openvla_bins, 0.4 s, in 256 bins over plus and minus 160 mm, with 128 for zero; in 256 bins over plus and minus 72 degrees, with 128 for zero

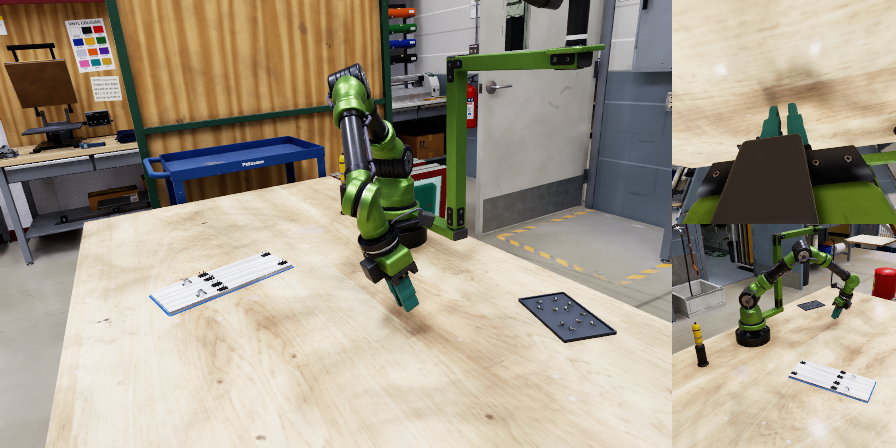R 128 137 833, 40 80 44, -42 -27 87, 13. Camera 473, -8 -94 -33

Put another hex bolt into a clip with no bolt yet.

200 128 117 132 134 122 36
